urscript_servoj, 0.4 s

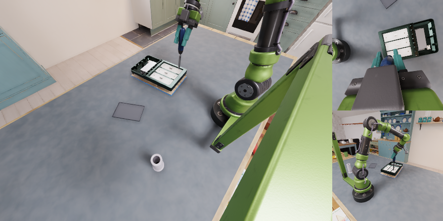R joints 13 15 -10 96 -3 102 -157, 370 -39 234, -4 49 -87, 100 10 1, 33. Camera 27 448 533, 36 -41 -84, -75 -67 0
servoj([0.2260, 0.2646, -0.1700, 1.6738, -0.0559, 1.7839, -2.7351])
rq_move(167)

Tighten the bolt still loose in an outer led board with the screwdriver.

servoj([0.2309, 0.2679, -0.1708, 1.7039, -0.0300, 1.7463, -2.7431])
rq_move(255)
